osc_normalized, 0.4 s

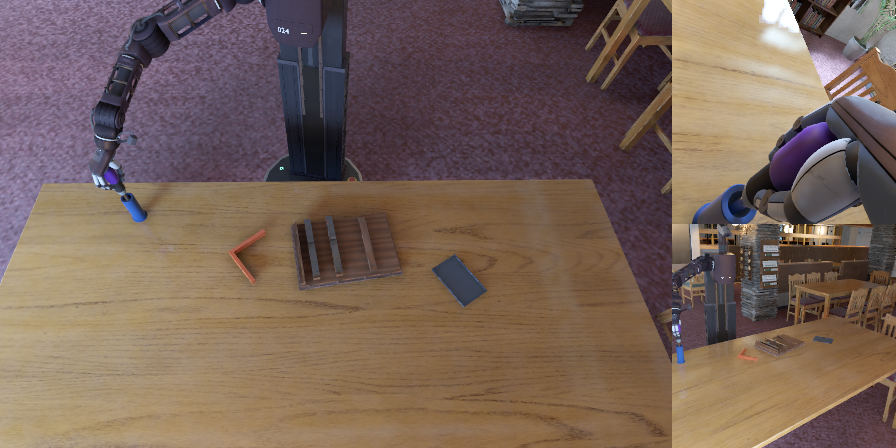R 619 -427 187, 4 10 -99, 91 -41 -1, 22, tips 14 21 104, 19 55 105, 5 57 104, -9 36 47, -18 35 43. Base. Camera 1221 345 1180, -52 -9 -85, -21 98 2

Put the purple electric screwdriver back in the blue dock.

[0.002, 0.000, -0.068, 0.000, 0.000, 0.000, 0.81, 0.000, 0.000, 0.000, 0.000, 0.000, 0.000, 0.000, 0.000, 0.000, 0.000, 0.000, 0.000, 0.000, 0.000, 0.000, 0.000, 0.000, 0.000]
